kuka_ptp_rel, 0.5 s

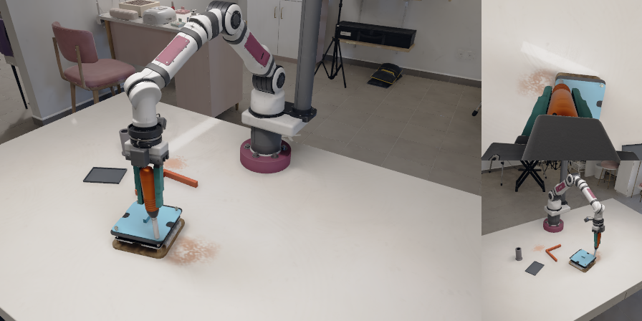R joints 2 41 74 -16 68 -39, 516 -2 928, 13 4 -99, 30 -95 0, 31. Camera 973 529 1455, -71 -46 -53, -54 84 0

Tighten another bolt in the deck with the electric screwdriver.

PTP_REL {A1 0.05, A2 0.19, A3 0.30, A4 0.22, A5 -0.59, A6 0.10}
GRIP(0.0)
